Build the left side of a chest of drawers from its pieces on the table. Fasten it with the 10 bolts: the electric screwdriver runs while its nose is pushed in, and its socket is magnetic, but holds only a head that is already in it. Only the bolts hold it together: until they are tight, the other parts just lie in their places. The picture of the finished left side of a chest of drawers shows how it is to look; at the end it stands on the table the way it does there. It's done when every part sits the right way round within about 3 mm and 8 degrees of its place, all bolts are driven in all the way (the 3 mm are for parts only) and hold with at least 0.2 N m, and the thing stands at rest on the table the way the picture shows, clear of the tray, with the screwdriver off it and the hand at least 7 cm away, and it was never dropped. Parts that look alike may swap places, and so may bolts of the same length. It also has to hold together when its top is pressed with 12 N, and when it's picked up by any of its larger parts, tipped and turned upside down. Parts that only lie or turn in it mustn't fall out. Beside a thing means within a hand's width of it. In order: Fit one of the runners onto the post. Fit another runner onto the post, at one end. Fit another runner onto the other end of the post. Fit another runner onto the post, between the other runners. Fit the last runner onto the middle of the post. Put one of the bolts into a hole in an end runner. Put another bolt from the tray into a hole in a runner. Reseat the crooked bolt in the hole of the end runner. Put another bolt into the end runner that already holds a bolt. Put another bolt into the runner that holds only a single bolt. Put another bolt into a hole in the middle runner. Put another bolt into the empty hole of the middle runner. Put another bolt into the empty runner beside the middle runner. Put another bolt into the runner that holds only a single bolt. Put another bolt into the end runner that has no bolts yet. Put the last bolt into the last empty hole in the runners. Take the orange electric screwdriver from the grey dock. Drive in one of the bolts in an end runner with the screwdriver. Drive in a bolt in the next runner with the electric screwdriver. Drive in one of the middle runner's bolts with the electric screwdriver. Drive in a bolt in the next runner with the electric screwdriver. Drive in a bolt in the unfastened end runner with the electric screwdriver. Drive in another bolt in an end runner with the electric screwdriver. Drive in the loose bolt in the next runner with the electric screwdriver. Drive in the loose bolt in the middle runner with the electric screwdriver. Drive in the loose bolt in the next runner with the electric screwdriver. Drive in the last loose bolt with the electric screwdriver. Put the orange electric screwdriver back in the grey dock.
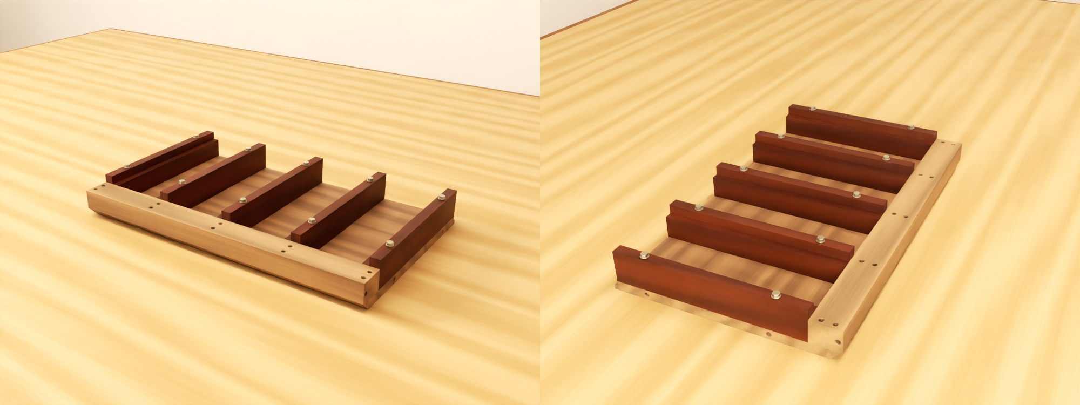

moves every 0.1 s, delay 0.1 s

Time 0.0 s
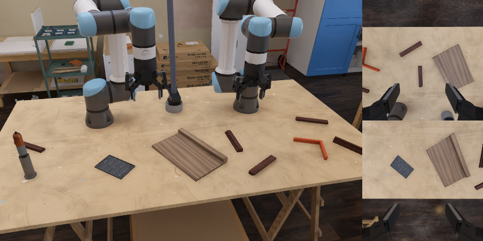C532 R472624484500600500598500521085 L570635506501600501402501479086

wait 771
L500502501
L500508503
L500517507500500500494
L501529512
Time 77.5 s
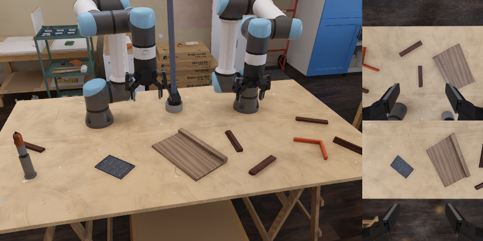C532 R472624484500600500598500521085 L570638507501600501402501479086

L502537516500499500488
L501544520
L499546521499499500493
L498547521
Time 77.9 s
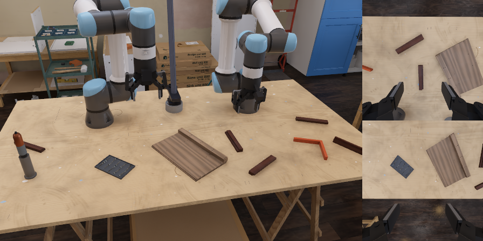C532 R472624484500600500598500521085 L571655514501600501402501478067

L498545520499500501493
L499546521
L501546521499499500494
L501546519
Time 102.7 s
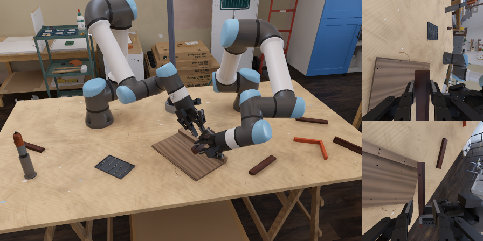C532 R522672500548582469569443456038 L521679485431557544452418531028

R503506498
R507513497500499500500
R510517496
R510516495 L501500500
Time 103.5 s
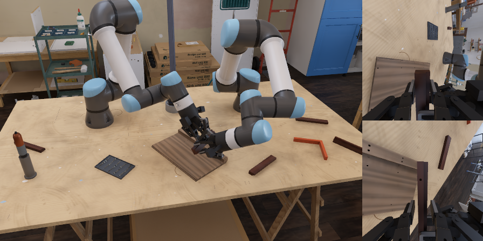C532 R527680498549582469569443456033 L521679485431557544452418531028

R499500500500500500495
R500500500500500500465
R500500500
hold
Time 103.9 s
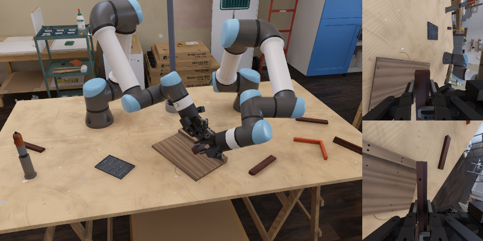C532 R527679497549582469569442456015 L521679485431557544452418531028

hold
hold
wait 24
L500500500500501500516
hold
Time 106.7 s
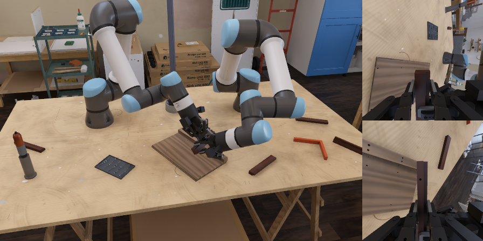C532 R527680498549582469569442457015 L521679485431557544452418531028

L500500500
hold
L501499499
L507493495
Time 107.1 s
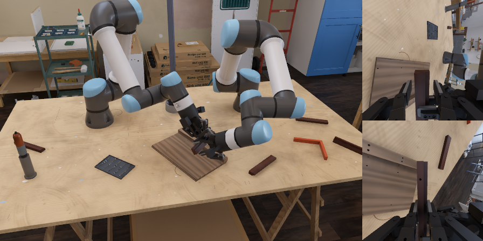C532 R527680497549582469569443456015 L521679485431557544452418532044

R498499501 L516488493500498500500
R491499506 L530486497500493499500
R482499513501501502500 L540487504499487498500
R473501523505504507500 L545491513498479496500
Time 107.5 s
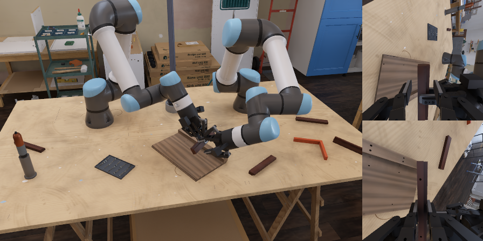C532 R525680499549582469569443456015 L528675484429558541450418529044

R466506532510507513500 L546496521498472494500
R462510537514510519500 L545500526499468493500
R462514539517512522500 L544502528499465493500
R464520539519513523500 L543503530500462492500
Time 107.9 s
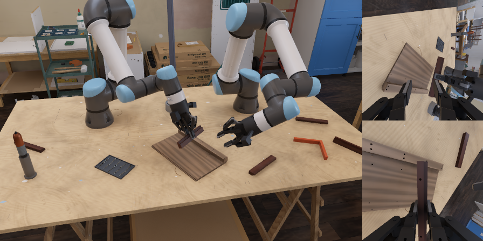C532 R511682511532592476572460444015 L548673491424564512437423509044

R468528536518512520500 L542505531501459491505
R477535527514509514500 L541506531502458491500
R486537518509505509500 L538505531503459492497
R493531509 L537504530505458493500
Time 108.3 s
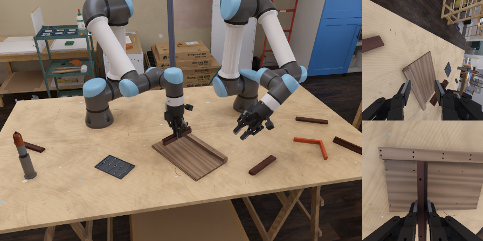C532 R498693525504600496568494426015 L566675504438572470435431469049

R498522503 L536503529506458494500
R500514501 L536504529507457494500
R500509500 L537505528508457495500
L536505527508458497500
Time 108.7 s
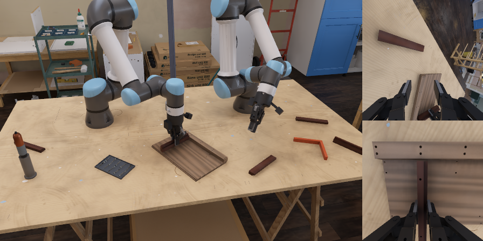C532 R496704528500600500566500425015 L582676517471580447462440430046

L535505527509458498500
L535505528509457499504
L535504528509459500500
L535504528509458501496
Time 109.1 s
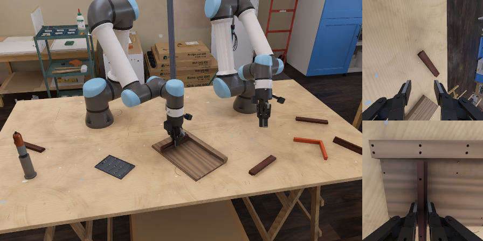C532 R496705528500600500566500425015 L597679529506586450511450414051

L534504528509457502500
L533504529508457504500
L532504530507458505500
L531503529506459505500
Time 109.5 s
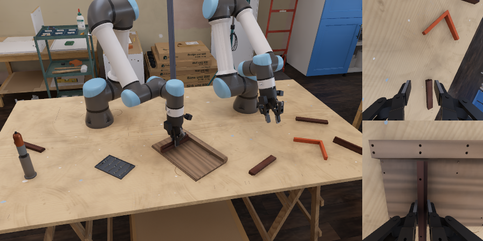C532 R496705528500600500566500425015 L612680542527592471563461433047

L533504530505457506500
L533504530504458507505
L534504531503458508500
L534505532501458508500
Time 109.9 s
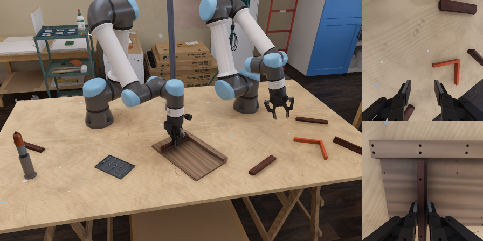C532 R496705528500600500566500425015 L625682555528596494594471481050

L534507532500458508497
L536507533499458508500
L538507534498459507500
L539508533497460506500
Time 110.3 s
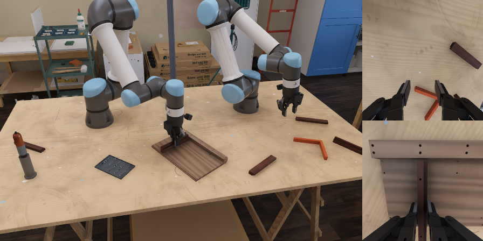C532 R496705528500600500566500425015 L640685569515599507590483541049

L541511534496461505500
L541513535495464504500
L539516535495467503504
L536520530496471502500
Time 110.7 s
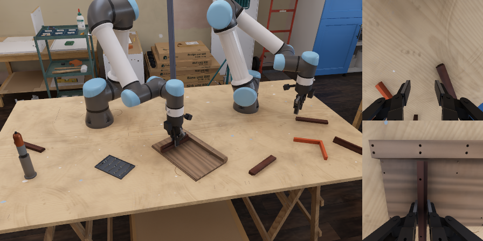C532 R496705528500600500566500425015 L657690584503600505554494584049

L531524524497477501500
L519525515498486500500
L508521507499494499497
L503512502
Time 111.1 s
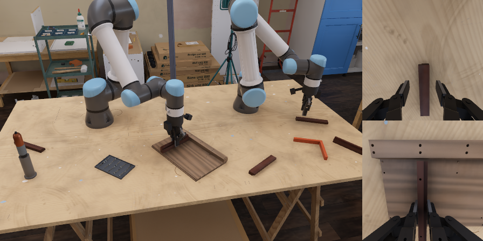C532 R496705528500600500566500425015 L669700594499600500523501597053

L501504500
hold
hold
hold
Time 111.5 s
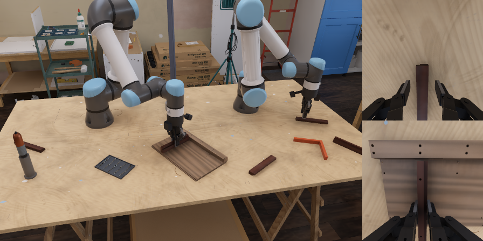C532 R497705528500600500566500425015 L669703595500600499521501598050

R500500500
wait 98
R501501501
R502502502500500499500
R503503503
R502503502499500499500
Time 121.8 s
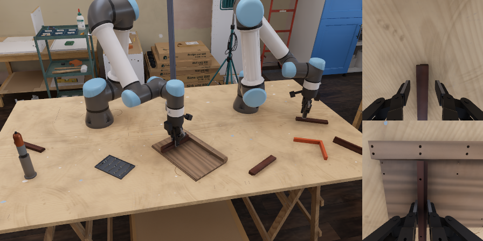C532 R497705528501600500566500425015 L669703595500600500521500598050

R501504501
R500504501
R500503501
R500503500
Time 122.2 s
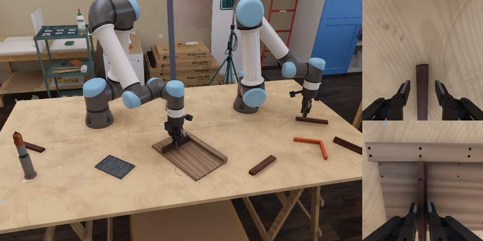C532 R498707529501600499566498425015 L669703595500600500521500598050

hold
R500503500500500500500
hold
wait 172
L500501500500500500495
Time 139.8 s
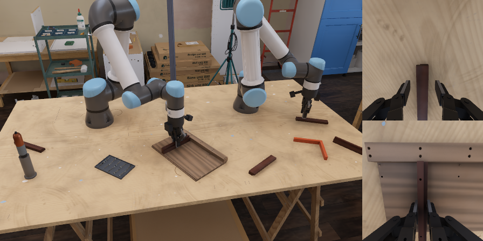C532 R498707529502600499566499425015 L669703595500600500521500598050

L500506500
L499512500500500500494
L497514500
L497513500
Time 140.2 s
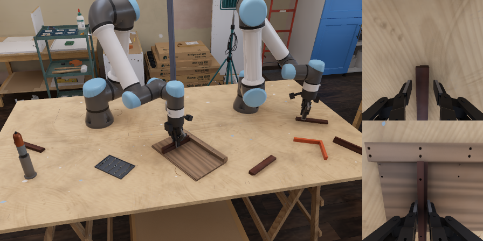C532 R498707529502600499566499425015 L669706595500600500521500598044

L499510500
L500507500
L500504500
hold
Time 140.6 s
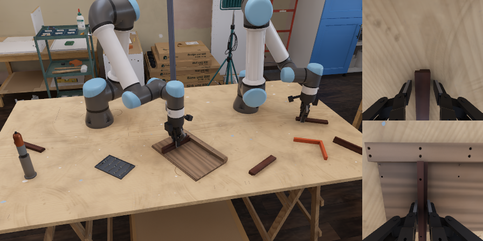C532 R498707529502600499566499425015 L669710595500600500521500598044

hold
L500499500500500500460
L500500500500500500460
L500500500500500500466
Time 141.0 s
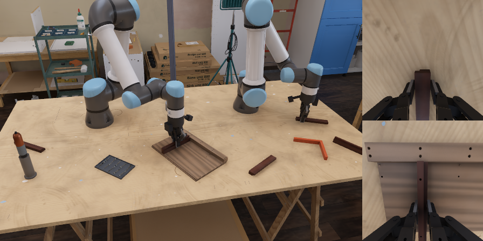C532 R498707529502600499566499425015 L669710595500600500521500598028

hold
hold
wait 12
R500503500500500500517
L499494499
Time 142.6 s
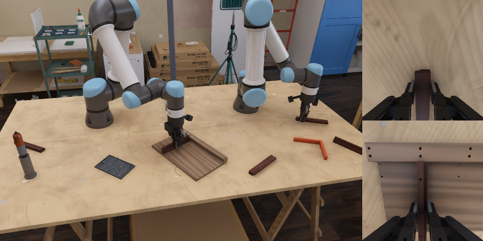C532 R498707529502600499566499425017 L669710595500600500521500598028

L498483498
R500493500 L492472494499503500500
R500483500 L482465488497508501500
R502472500501494501500 L471465482495514502500
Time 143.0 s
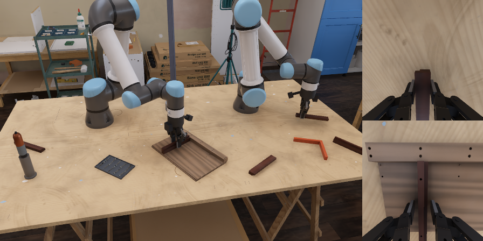C532 R498706529502600499566498425032 L666702593500600498525502597028

R506464500502485502500 L462470476493518503500
R511462499503473504504 L456475472491522505500
R514467500504463507500 L452480470490524507500
R515474500504458509500 L451484469490527508500
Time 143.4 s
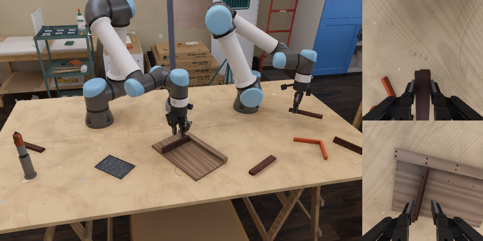C532 R501691529497600502585503447036 L649689583494599489550513586028

R516478500503456509500 L451486470490529510500
R517482501502456509500 L451488470491530512500
R516485501500457509500 L451490470491531512500
R516486499498456509500 L449492470492533514500
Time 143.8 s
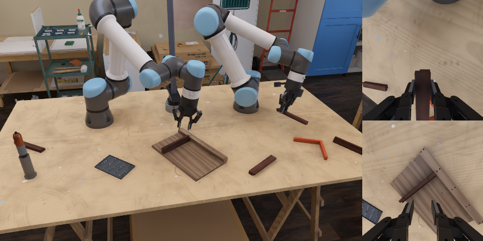C532 R508682529483599499598517510036 L628684570475595483578531555028

R516487498497457508500 L451493471493532515500
R517488499496457508500 L451494472495532515500
R518488499494458507500 L451495472497532515500
R519487499493457506500 L450496472499533516500
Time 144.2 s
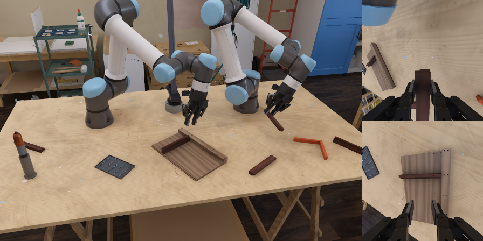C532 R515677529478596481570529566036 L607681557450587494586550511028

R519488498492458504500 L452497473500531515500
R519489498491457502500 L452499473501530515500
R520489497491457501505 L452500472503528514500
R522490497491457500500 L452500472505527513500
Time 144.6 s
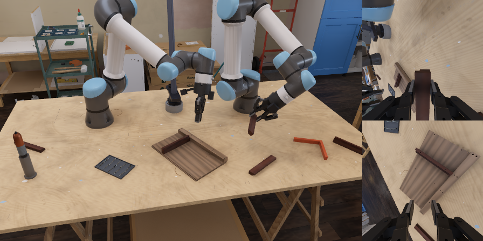C532 R523671528492591459516541590036 L587680545437575523570567475028

R525490497491457498500 L452500472505525511500
R528493496491457496497 L453500473505522510500
R530498493492458495500 L454499473505519508500
R525506491494467496500 L460500476505515507500
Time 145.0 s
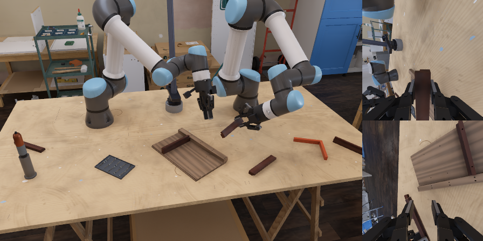C532 R535668526523585453462552576038 L567679534441563550548578459028

R519512491496479496500 L469501481504510505500
R511511493498490497500 L482501489502505503500
R504506497 L492501495
hold
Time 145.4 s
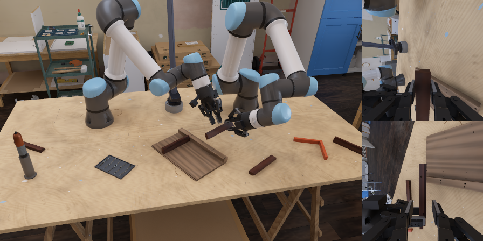C532 R542672523538582457445557561038 L556679527445558561539582457028

hold
L500500500
R500500500
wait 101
R501504498500500500494
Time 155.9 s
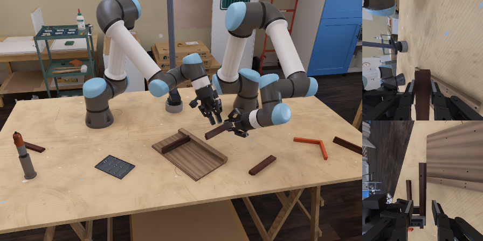C532 R541672523538582457445558561038 L556679527445558560538582457028

R504510494498500499500
R506514492
R506514492
R506511493499500499500
